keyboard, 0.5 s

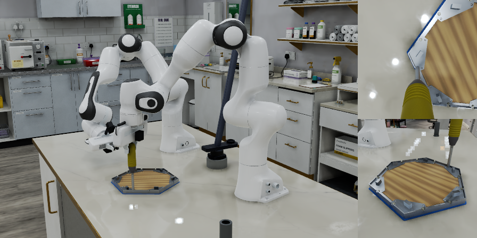R -320 606 1967, 62 26 -74, -77 0 -64, 9. L -205 513 1647, -6 100 3, 45 0 89, 33. Camera 707, 0 23 97, 100 2 0

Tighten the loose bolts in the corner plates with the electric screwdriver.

L> a1 r6 x6
